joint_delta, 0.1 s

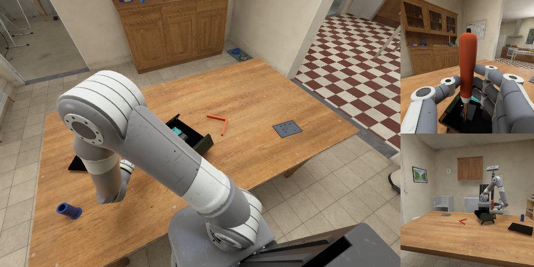R joints -41 37 11 128 -129 120 -146, 513 121 216, 72 -70 0, -70 -72 0, 23, tips 0 -25 175, 30 22 178, 0 21 178, -30 22 178. Torso joints 673. Base. Camera 9 125 776, 56 -26 -79, -42 -91 0

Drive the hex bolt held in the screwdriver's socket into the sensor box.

R499500500500500501499485t500522491i500488495m500486495r500485495 B500500500
